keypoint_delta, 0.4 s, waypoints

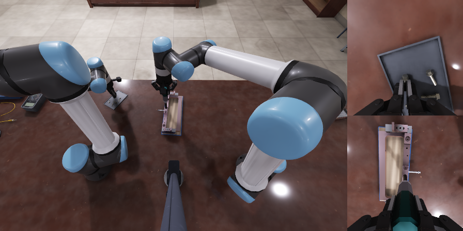R -48 635 518, -1 100 -1, -100 -1 1, 29. L -422 819 634, 0 100 1, 67 0 -75, 4. Camera 847, 0 87 50, 100 0 0

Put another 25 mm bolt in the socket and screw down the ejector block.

R499489500491500501510500501 L503481496510498501518500495
